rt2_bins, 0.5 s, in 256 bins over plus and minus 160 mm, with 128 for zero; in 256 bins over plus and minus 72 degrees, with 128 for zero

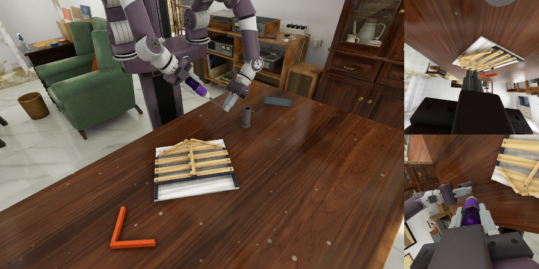R 457 -22 1052, 5 66 -75, 11 -75 -65, 35. L 458 116 909, 12 -70 -70, 99 9 8, 2. Base. Camera 1147 -330 1423, -71 33 -63, 46 89 -5

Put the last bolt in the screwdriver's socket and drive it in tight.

0 128 134 119 128 128 128 255 128 129 129 128 128 128 255 128 128 128
